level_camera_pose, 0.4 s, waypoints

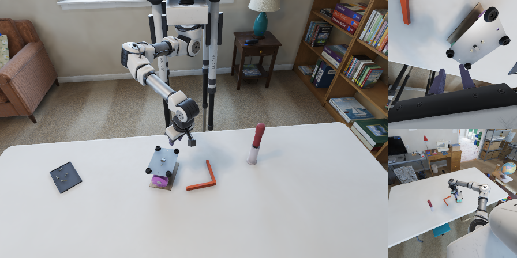R -85 685 656, -26 93 26, -73 0 -69, 33. Base. Camera 851, -1 69 73, 100 1 0
R479671414474593526427500431033 B500500500

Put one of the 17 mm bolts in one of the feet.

R479670414474593527427500431033
